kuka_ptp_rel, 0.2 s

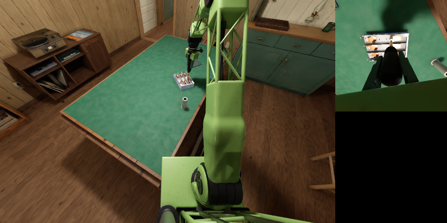R joints 0 43 92 0 45 60, 925 3 178, 0 -1 -100, -86 -51 0, 37. Torso joints 622. Base. Head 0 54. Camera 13 194 773, 59 0 -81, 0 -100 0

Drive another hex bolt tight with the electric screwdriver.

PTP_REL {A1 0.01, A2 0.19, A3 -0.04, A4 0.00, A5 -0.13, A6 -0.01}
GRIP(0.5)
